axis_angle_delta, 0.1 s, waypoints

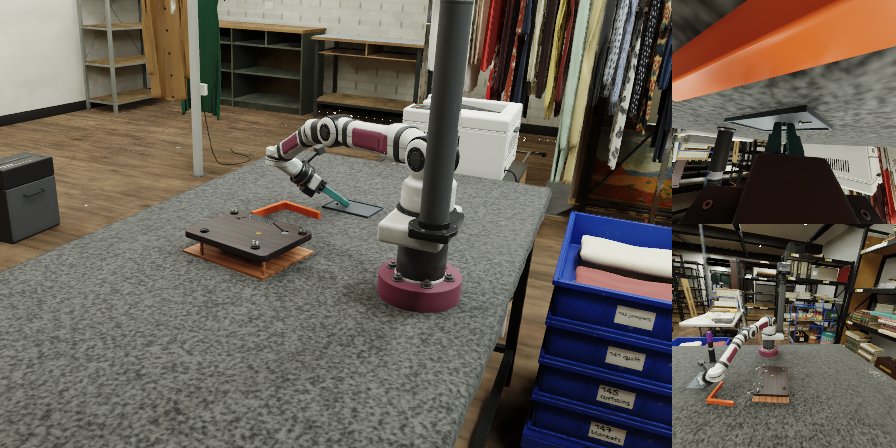R 341 -413 17, -58 -57 -59, 70 -71 -1, 7. Camera -286 1144 587, 36 -86 -36, -92 -40 4

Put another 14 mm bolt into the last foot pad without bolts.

position: 0.7 1.4 2.3; rotation: 0.50 -0.86 0.02 0.8; gripper: 0.7
